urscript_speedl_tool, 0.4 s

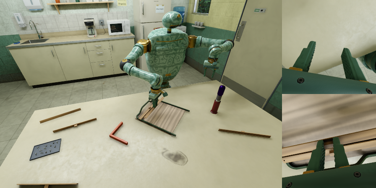R 84 623 785, 0 100 0, -56 0 -83, 17. L 553 521 1036, 1 100 -1, -90 1 44, 50. Base. Camera 692, -2 55 83, 100 3 0

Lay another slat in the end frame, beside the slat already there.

speedl(in_tool([0.004, 0.002, 0.072, -0.01, 0.04, 0.02]), a=5) # right
rq_move(229) # right
speedl(in_tool([0.000, 0.000, 0.000, 0.00, 0.00, 0.00]), a=5) # left
rq_move(138) # left
set_base([0.000, 0.000, 0.000])
